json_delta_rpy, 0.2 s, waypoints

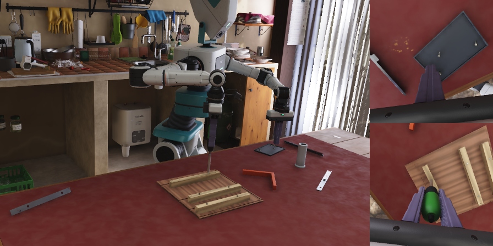R 244 -484 169, -1 -2 -100, 29 -96 1, 30. L 461 50 33, 0 0 -100, -85 -53 0, 0. Base. Camera 589 -1949 702, -29 91 -29, 95 31 5

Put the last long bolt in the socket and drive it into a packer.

{"right": {"position": {"x": -0.3, "y": 0.2, "z": -0.9}, "rotation": {"roll": 0.1, "pitch": 0.1, "yaw": 0.0}, "grip": 0.00}, "left": {"position": {"x": 0.0, "y": -0.1, "z": -0.2}}, "base": {"forward": -0.1, "left": 0.0, "turn_left": 0.0}}
